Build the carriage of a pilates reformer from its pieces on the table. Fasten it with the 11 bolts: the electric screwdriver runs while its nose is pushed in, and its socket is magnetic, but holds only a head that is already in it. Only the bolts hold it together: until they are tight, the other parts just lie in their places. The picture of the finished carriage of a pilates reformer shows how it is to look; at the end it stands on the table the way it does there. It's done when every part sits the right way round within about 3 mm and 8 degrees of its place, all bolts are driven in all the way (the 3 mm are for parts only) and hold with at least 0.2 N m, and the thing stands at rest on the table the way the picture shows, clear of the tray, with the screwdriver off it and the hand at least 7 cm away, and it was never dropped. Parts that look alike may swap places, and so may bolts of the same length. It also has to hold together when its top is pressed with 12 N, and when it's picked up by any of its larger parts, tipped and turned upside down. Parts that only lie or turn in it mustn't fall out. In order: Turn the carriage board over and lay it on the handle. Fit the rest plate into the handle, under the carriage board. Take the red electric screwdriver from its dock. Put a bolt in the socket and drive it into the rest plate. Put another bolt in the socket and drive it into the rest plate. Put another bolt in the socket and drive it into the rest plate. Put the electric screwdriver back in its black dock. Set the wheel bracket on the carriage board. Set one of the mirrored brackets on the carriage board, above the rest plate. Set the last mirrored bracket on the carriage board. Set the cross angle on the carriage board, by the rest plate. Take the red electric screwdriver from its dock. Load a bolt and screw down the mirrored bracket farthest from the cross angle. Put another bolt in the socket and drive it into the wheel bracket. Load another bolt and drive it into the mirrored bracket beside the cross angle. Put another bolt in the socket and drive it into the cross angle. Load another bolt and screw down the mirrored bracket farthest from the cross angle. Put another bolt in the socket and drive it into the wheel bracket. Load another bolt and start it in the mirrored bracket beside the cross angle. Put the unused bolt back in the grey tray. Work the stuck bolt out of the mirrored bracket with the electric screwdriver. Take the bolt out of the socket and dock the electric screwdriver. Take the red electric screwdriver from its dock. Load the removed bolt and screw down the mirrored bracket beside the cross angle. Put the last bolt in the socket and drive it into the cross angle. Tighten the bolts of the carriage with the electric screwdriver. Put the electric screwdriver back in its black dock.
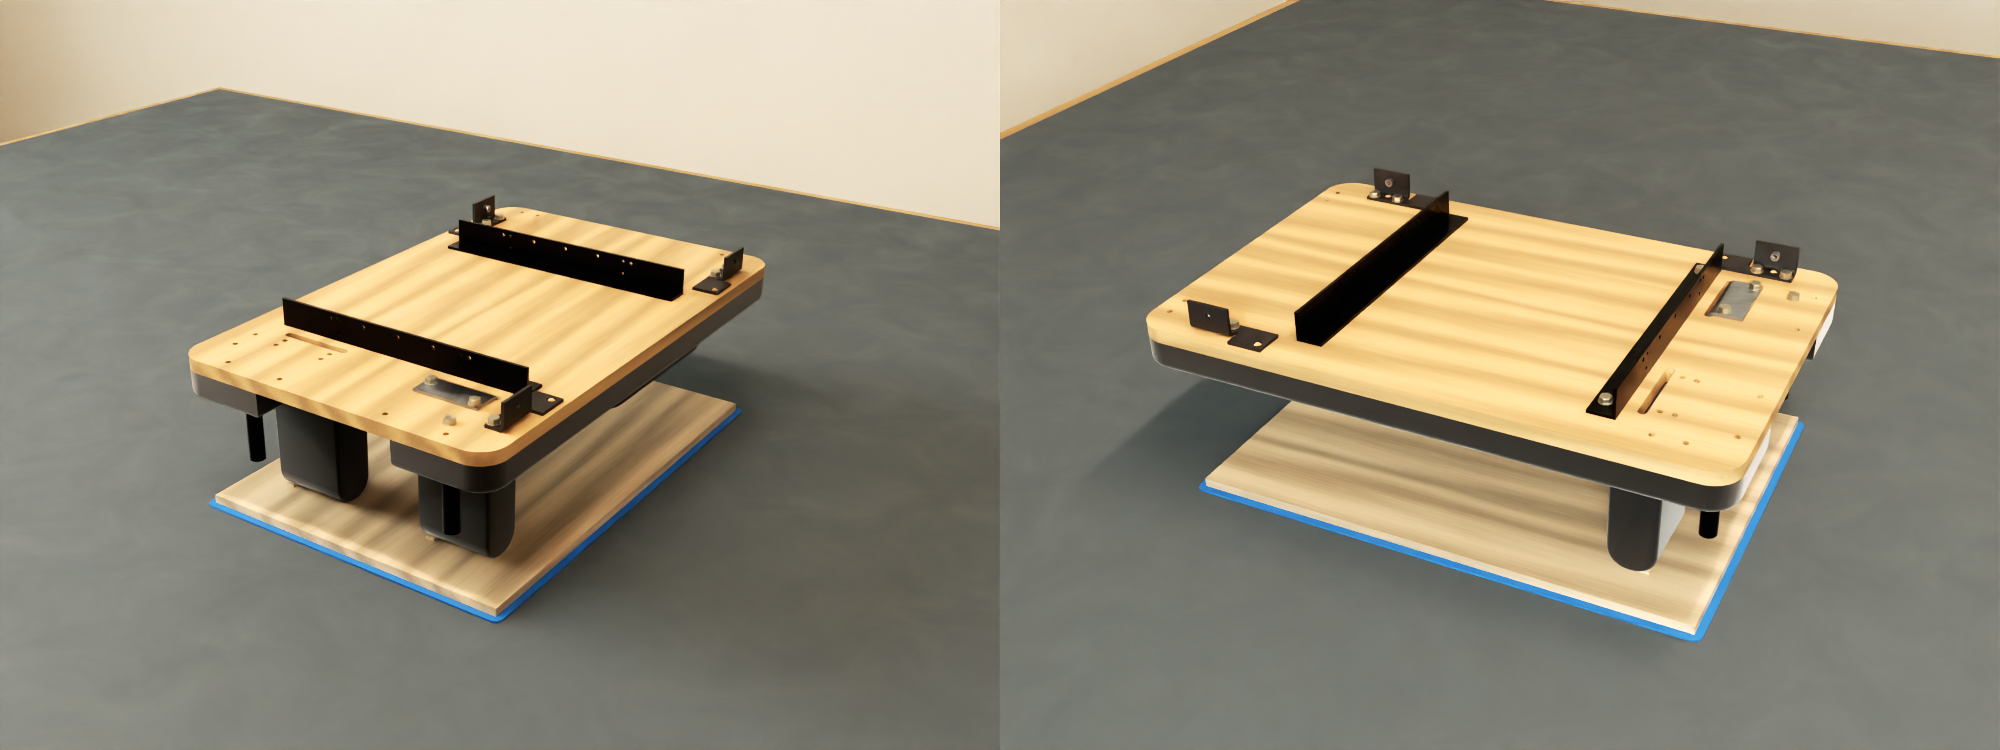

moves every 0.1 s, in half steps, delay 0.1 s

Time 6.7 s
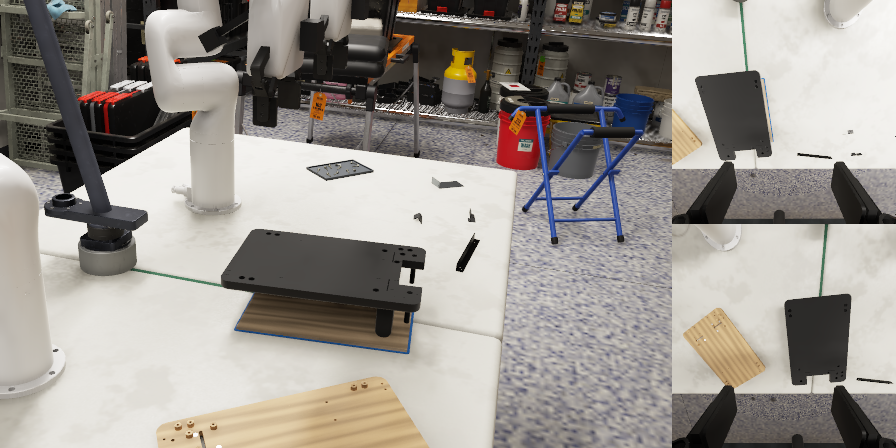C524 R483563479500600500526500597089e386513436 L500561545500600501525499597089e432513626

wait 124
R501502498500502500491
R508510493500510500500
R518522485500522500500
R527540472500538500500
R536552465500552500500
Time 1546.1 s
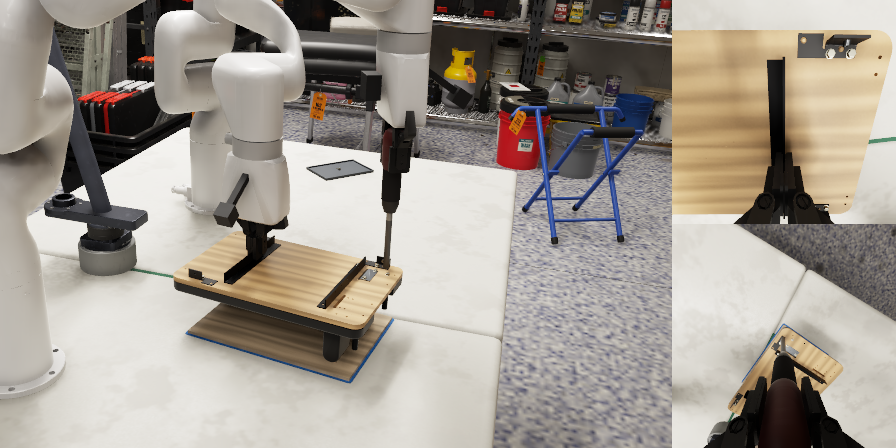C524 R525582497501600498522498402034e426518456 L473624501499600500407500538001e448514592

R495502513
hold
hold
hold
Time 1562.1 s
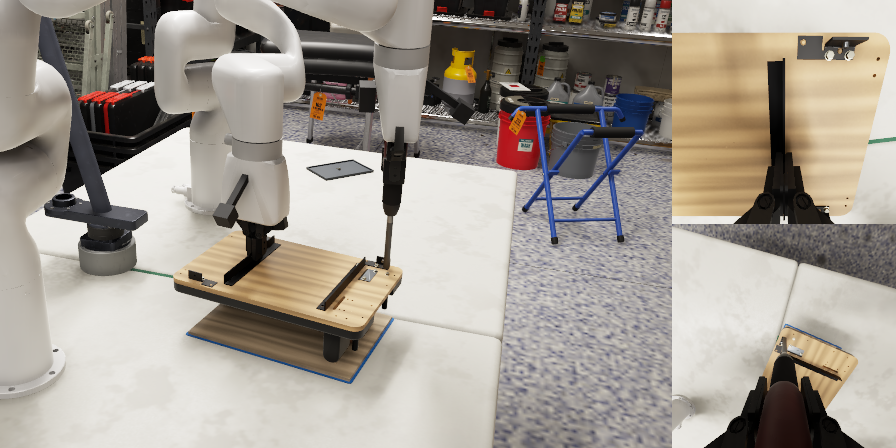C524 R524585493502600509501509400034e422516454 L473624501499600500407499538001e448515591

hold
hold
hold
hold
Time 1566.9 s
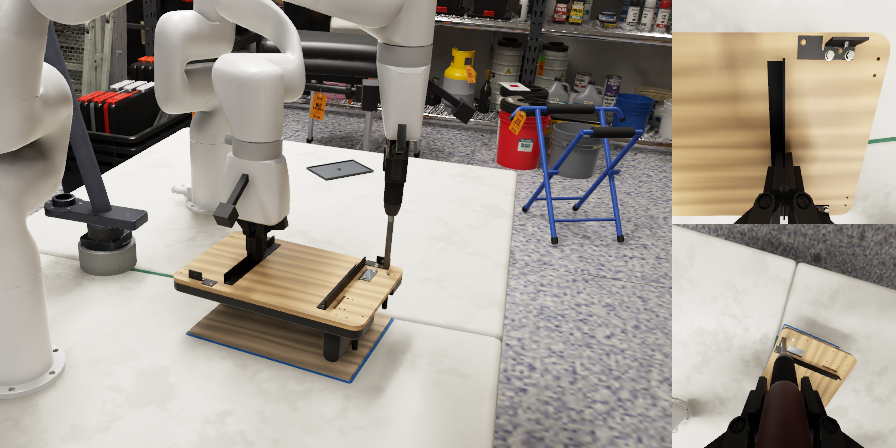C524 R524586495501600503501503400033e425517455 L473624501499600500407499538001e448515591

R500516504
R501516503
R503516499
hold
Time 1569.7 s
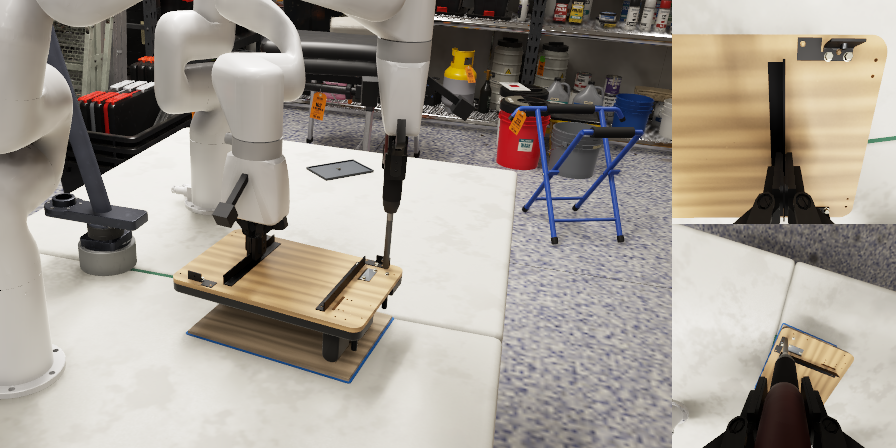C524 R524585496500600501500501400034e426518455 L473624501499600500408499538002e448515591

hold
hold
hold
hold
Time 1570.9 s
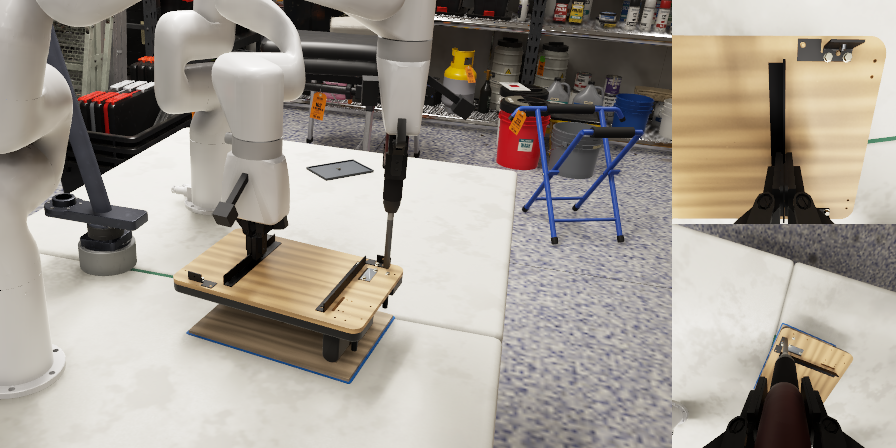C524 R524585496500600501500501400034e426518455 L473624501499600500408500539001e448515591

hold
R500504496507500499500
R500504496
hold
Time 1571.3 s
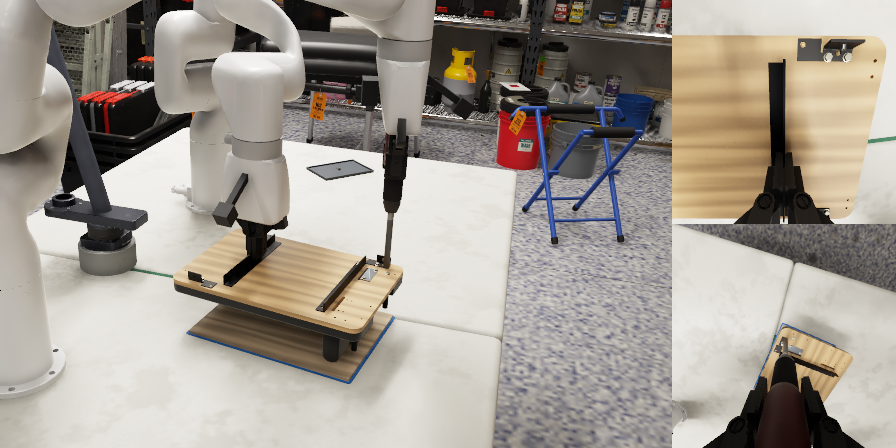C524 R524584496501600501501501400034e425518455 L473624501499600500408500539001e448515591

hold
hold
hold
hold
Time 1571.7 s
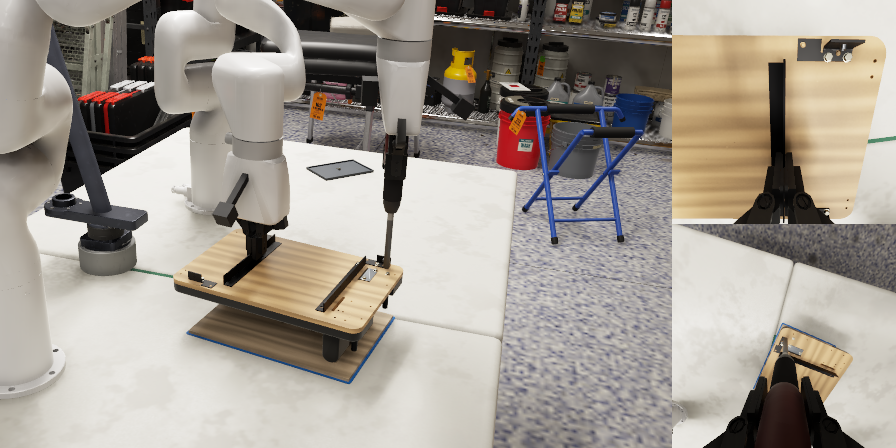C524 R524584496500600500501500400034e426518455 L473624501499600499408500539001e448515592

hold
hold
hold
hold
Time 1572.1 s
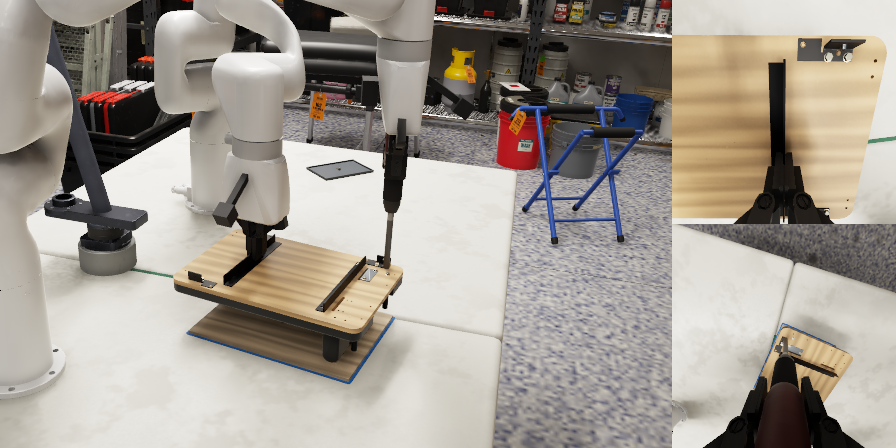C524 R524584496500600500501500400034e426518455 L473624501499600500408500539001e448515591

hold
hold
hold
hold
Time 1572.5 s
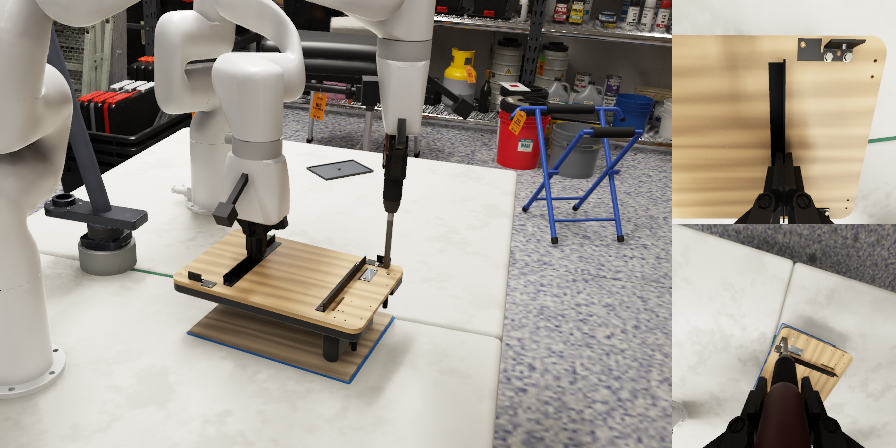C524 R524585496500600501501501400034e425518455 L473624501499600500408499539001e448515591

hold
hold
hold
hold
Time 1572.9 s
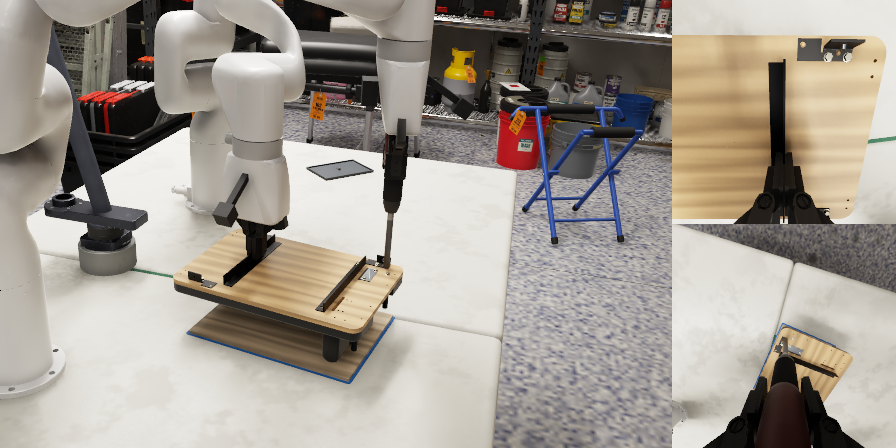C524 R524584496501600500501500400034e426518455 L473624501499600500408500539001e448515591

hold
hold
hold
hold
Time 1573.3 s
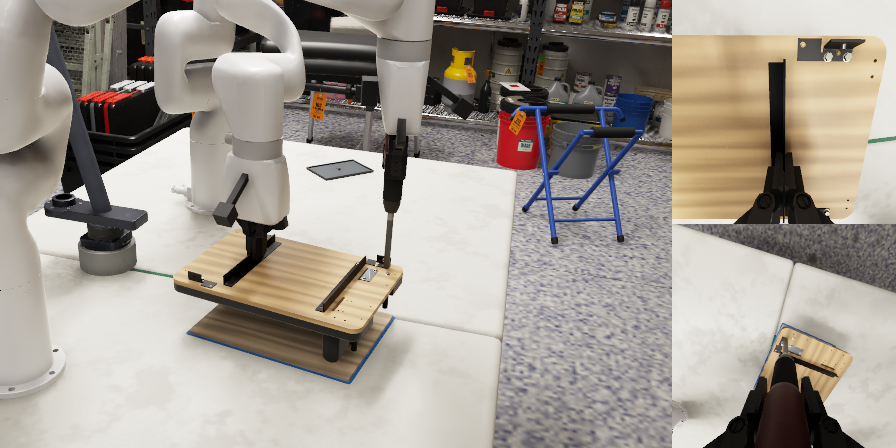C524 R524585496501600501501501400034e425518455 L473624501499600500408499539001e448515591

hold
hold
hold
hold
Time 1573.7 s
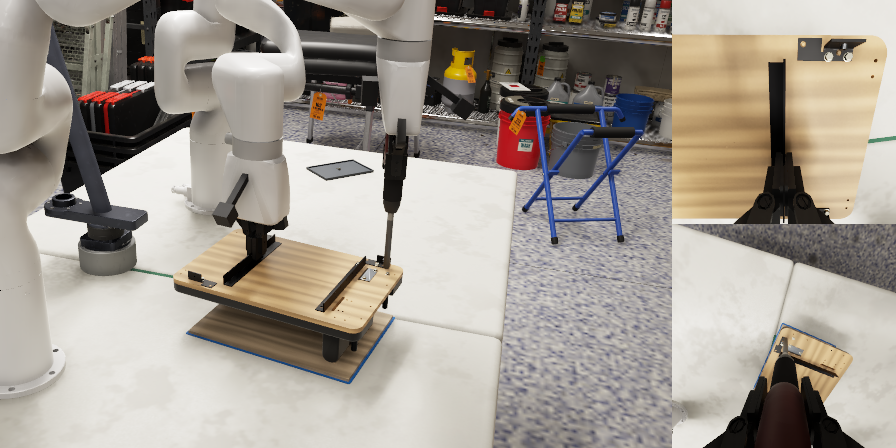C524 R524584496501600501501501400034e425518455 L473624501499600500408499539001e448515591

hold
hold
hold
hold
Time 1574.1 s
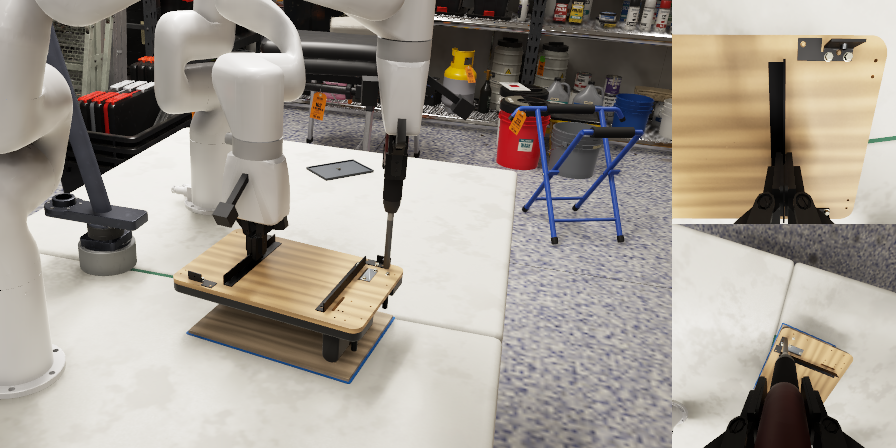C524 R524584496501600501501501400034e425518455 L473624501499600500408500539001e448515591

hold
hold
L500500500
hold
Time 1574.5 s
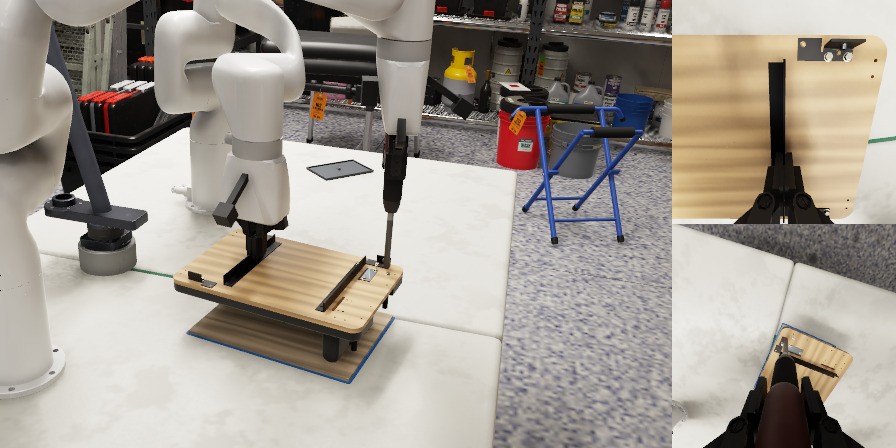C524 R524584496501600501501501400034e425518455 L473624501499600500408500539001e448515591

hold
hold
hold
hold
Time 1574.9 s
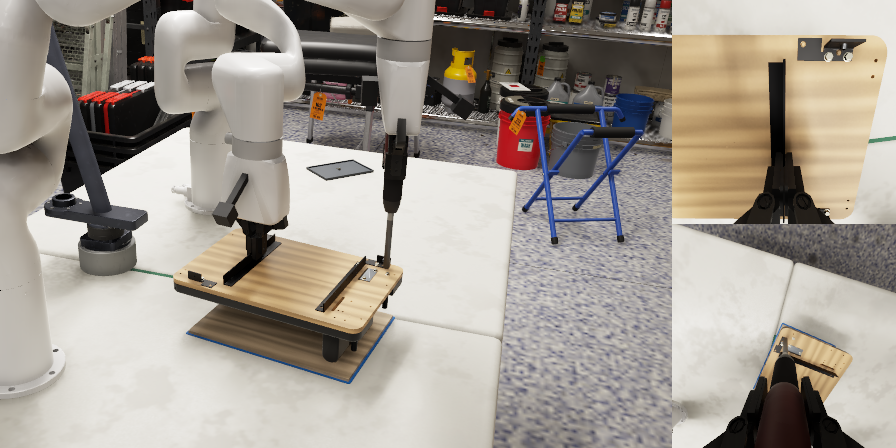C524 R524585496500600501501501400034e426518455 L473624501499600500408500539001e448515592

hold
hold
hold
hold
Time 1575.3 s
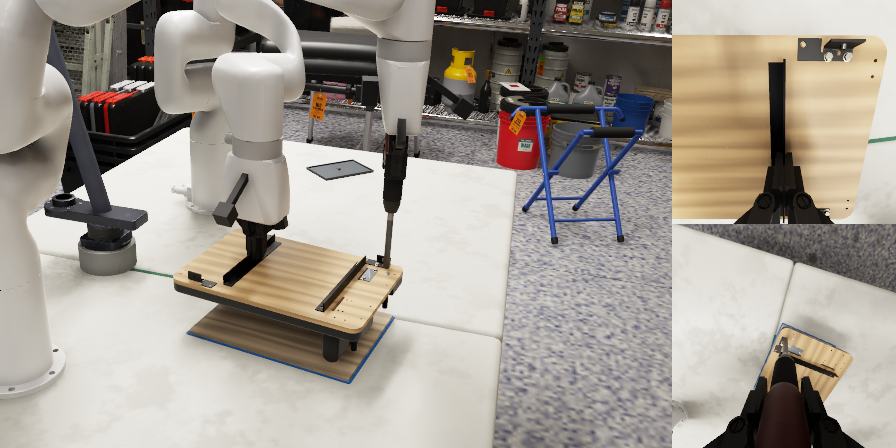C524 R524584496500600501501501400034e425518455 L473624501499600500408500539001e448515592

hold
hold
hold
hold
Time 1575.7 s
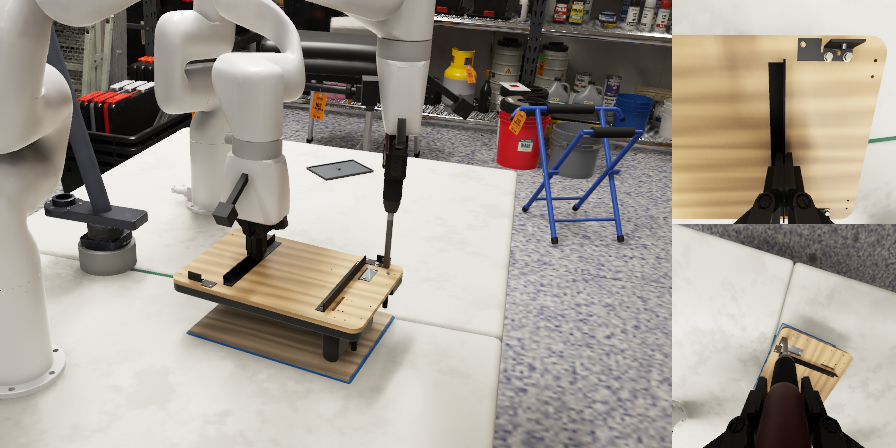C524 R524584496500600501501501400034e425518455 L473624501499600500408500539001e448515592

hold
hold
hold
hold
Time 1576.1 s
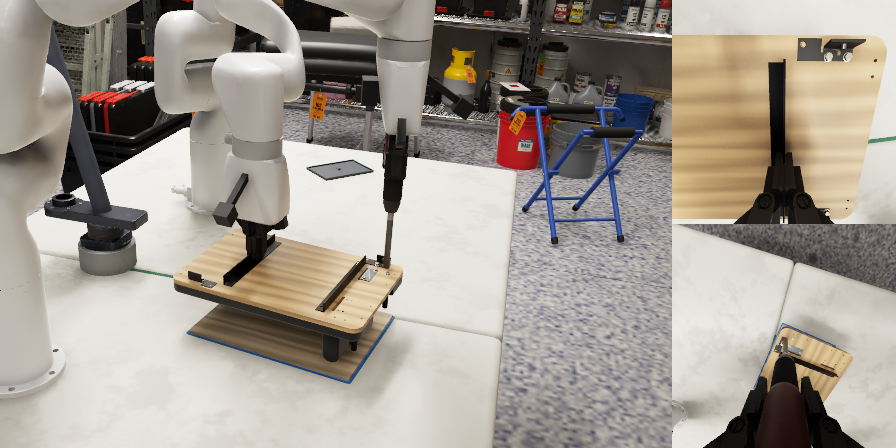C524 R524584496500600501501501400034e425518455 L473624501499600500408500539001e448515592

hold
hold
hold
hold
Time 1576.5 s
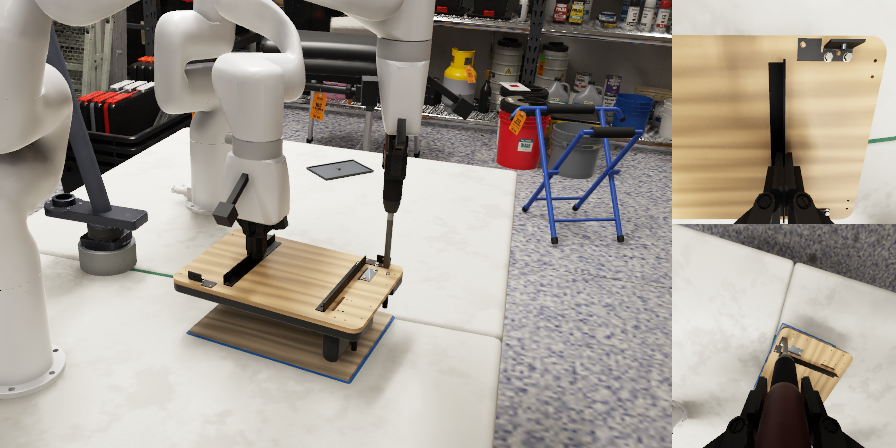C524 R524584496501600501501501400034e425518455 L473624501499600499408500539001e448515592

hold
hold
hold
hold
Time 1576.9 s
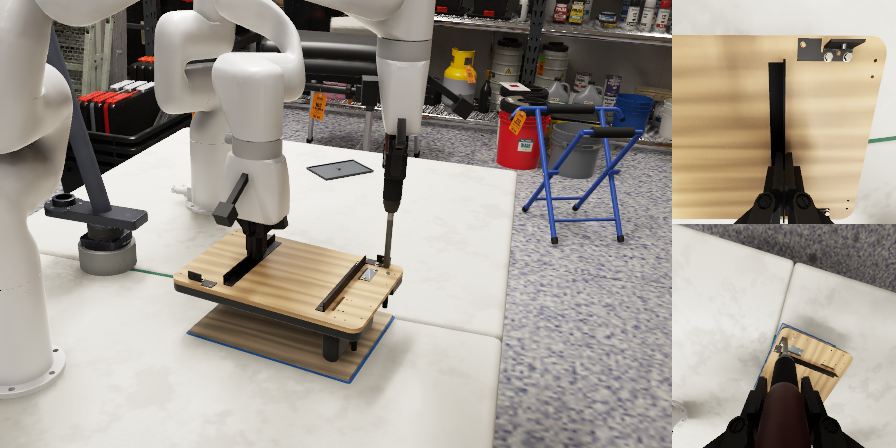C524 R524584496500600501501501400034e425518455 L473624501499600500408500539001e448515592

hold
hold
hold
hold
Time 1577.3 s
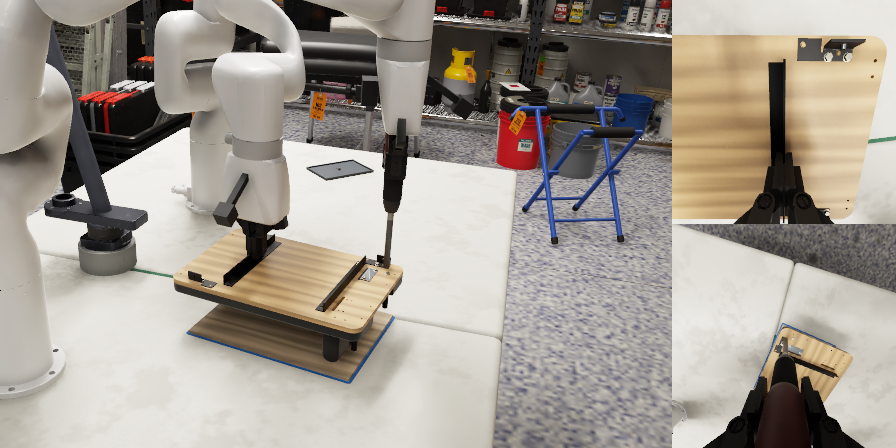C524 R524584496501600501501501400034e425518455 L473624501499600500408500539001e448515592

hold
hold
hold
hold
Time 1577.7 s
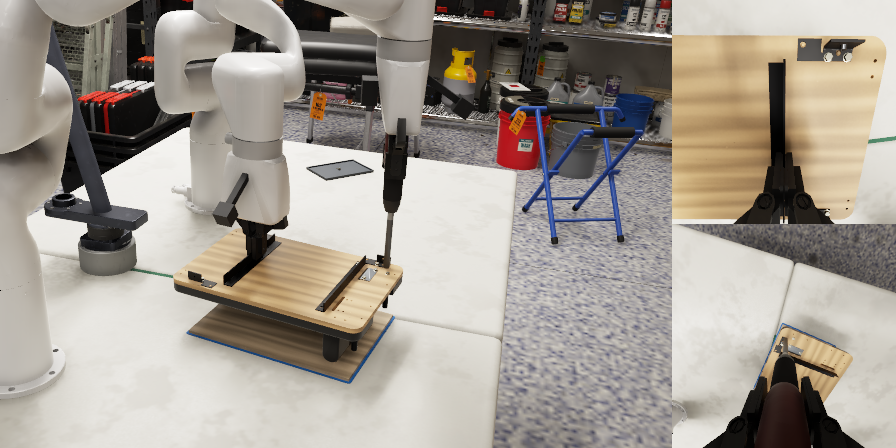C524 R524584496501600501501501400034e425518455 L473624501499600500408500539001e448515592

hold
hold
R501506498504502500500
R502508504500502500500
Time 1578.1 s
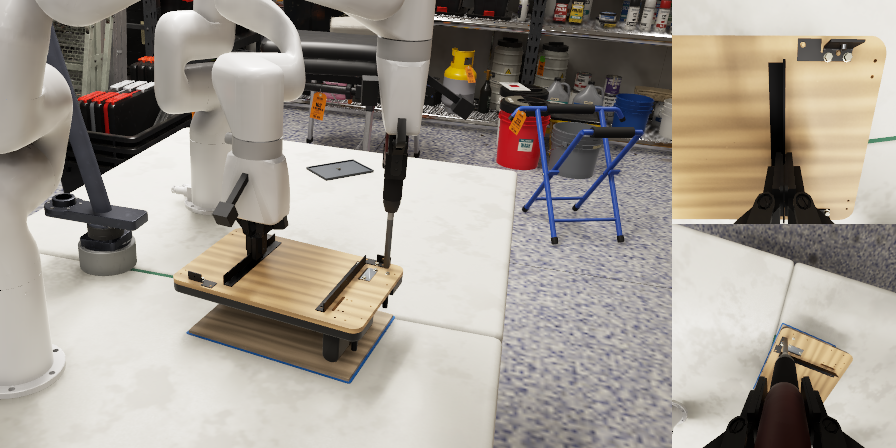C524 R524584496500600501500501400034e426518455 L473624501499600500408500539001e448515592

R506508510496500502500
R507508511494500503500
R507506508492500502500
R504504505
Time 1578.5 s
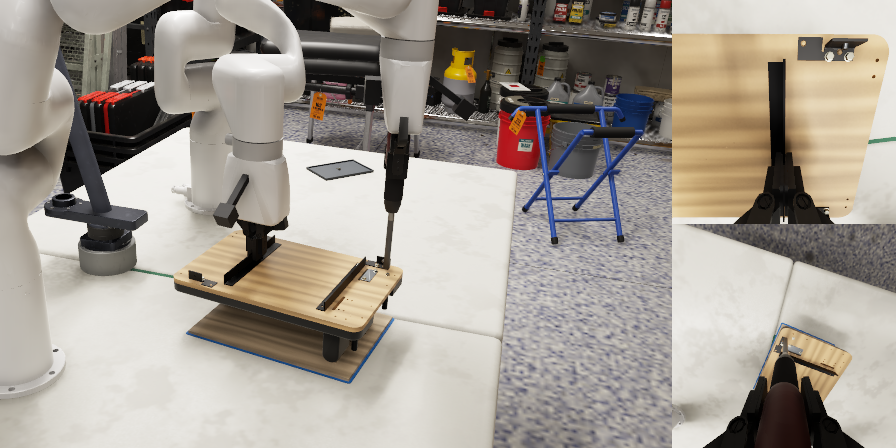C524 R525585499498600495501495400034e430520457 L473624501499600500408499538001e448515592

R503504499
hold
hold
hold
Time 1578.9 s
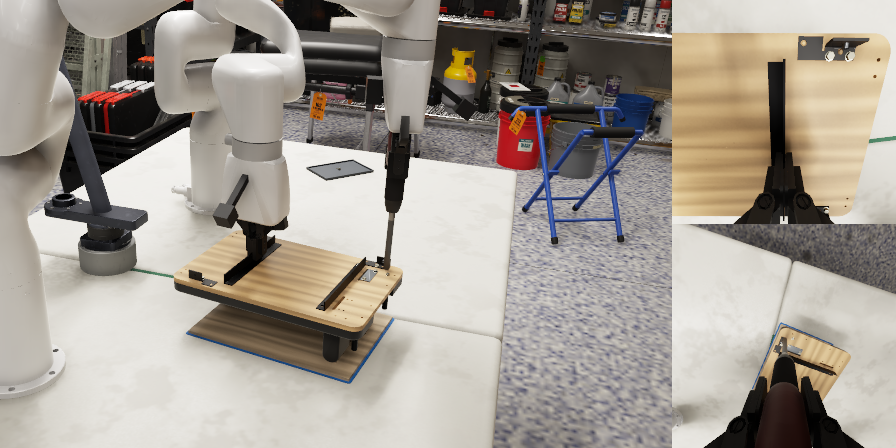C524 R525585499498600494500494400034e430520457 L473624501499600500408499538001e448515591

hold
hold
hold
hold
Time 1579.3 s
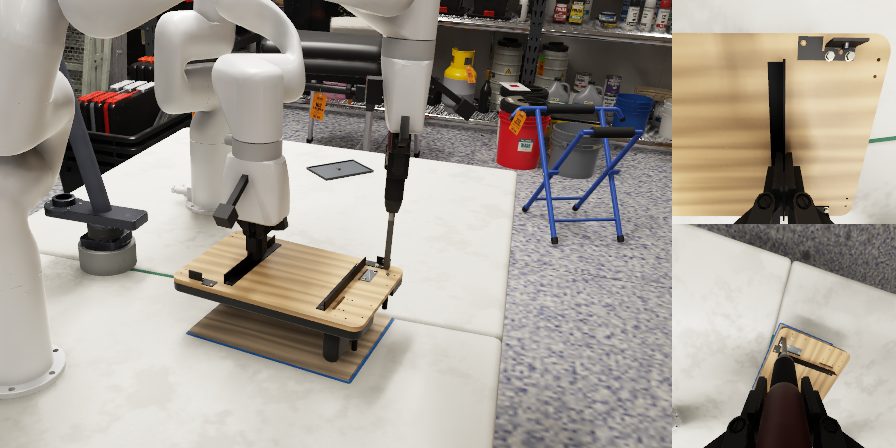C524 R525585499498600494500494400034e430520457 L473624501500600500408500538001e448515591

hold
hold
hold
hold
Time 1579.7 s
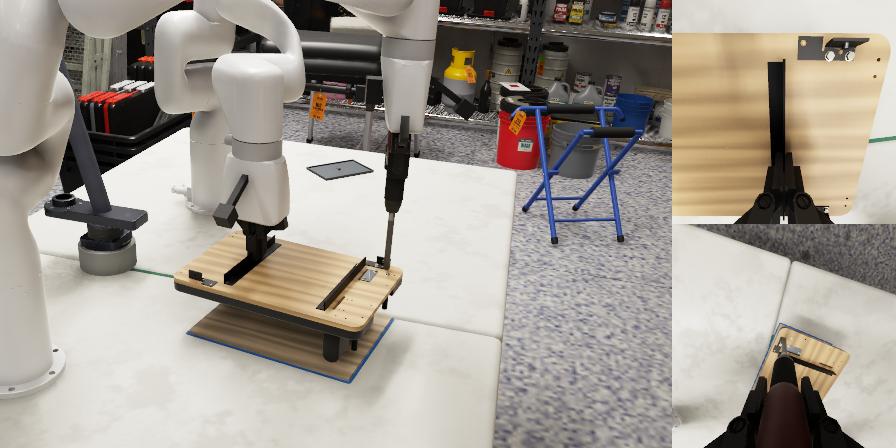C524 R525585499498600494500494400034e430520457 L473624501500600500408499538001e448515591

hold
hold
hold
hold
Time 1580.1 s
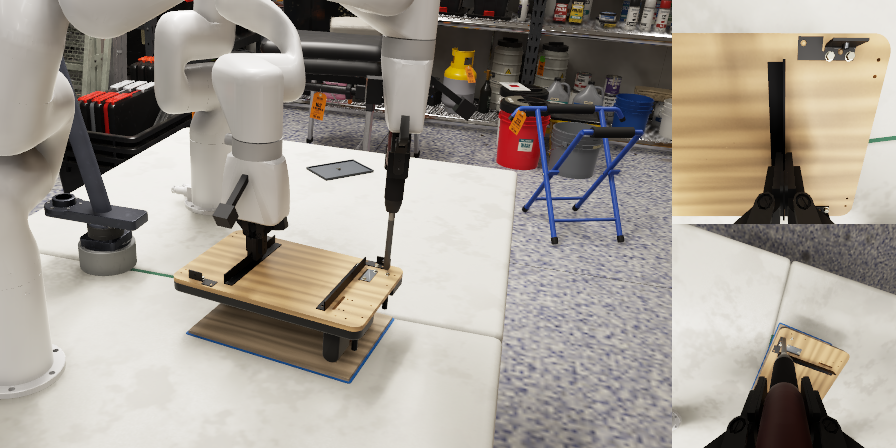C524 R525585499498600494500494400034e430520457 L473624501500600500408499539001e448515591

hold
hold
hold
hold
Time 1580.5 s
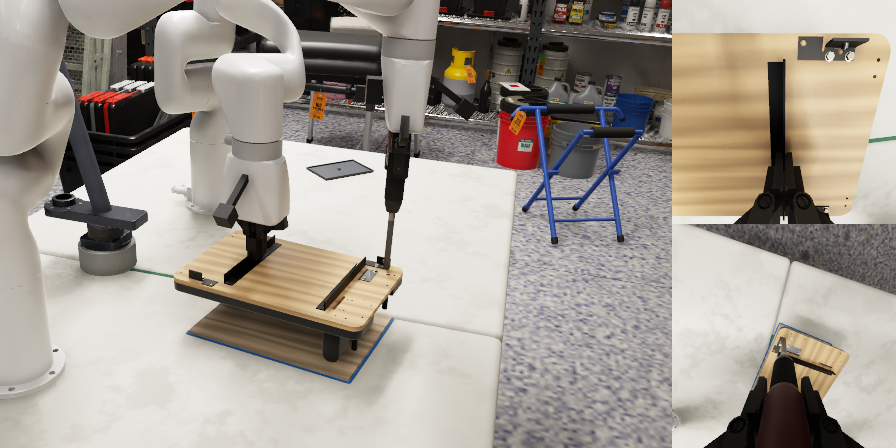C524 R525585499498600493500493400034e430520457 L473624501500600500408499538001e448515591

R502506501
R502508501
R501512503
R501514503
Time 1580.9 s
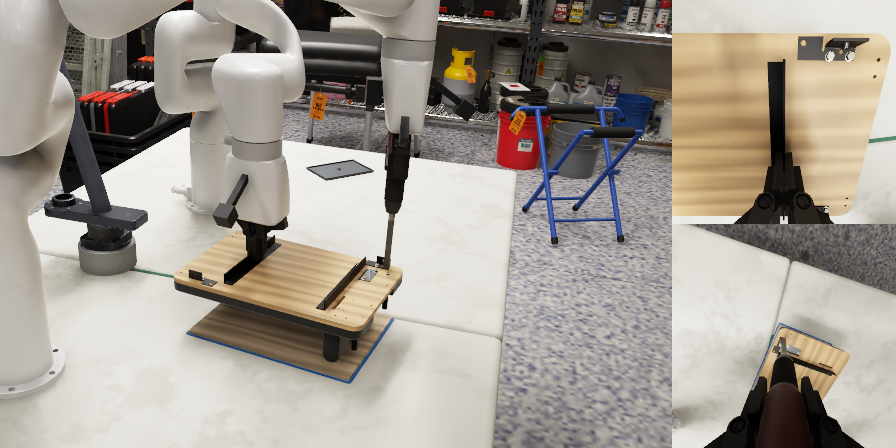C524 R525586499498600493501493400034e431520457 L473624501500600500408499538001e448515591

R501516503
R501516503
R501516503
R501518503
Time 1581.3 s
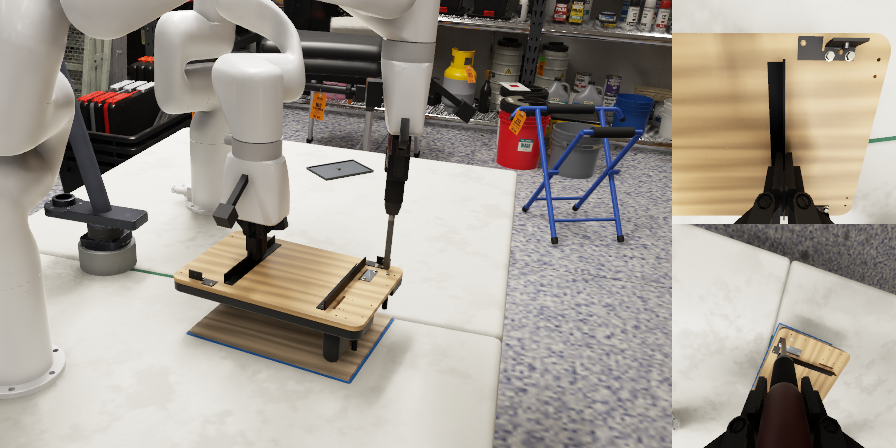C524 R526586499498600494501494400034e431520457 L473624501500600500408499538001e448515591

hold
R499520502
hold
hold
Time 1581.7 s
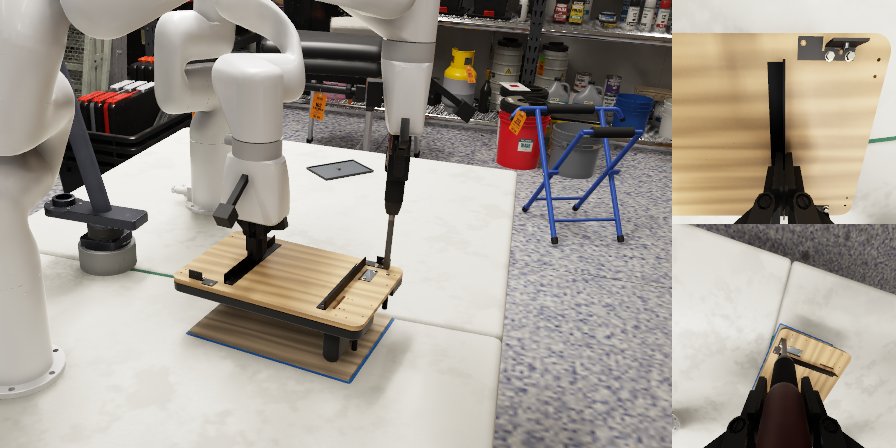C524 R526586499498600494500494400034e431520457 L473624501500600500408500538001e448515591

R499522502503500499500
hold
hold
hold
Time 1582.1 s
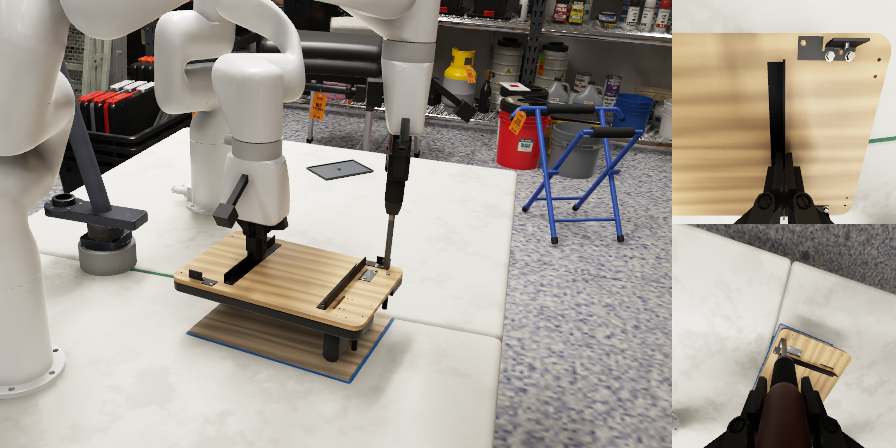C524 R526586499498600493500494400034e431520457 L473624501500600500408500538001e448515591

R497518501
R497514501
R497508501
R499502502
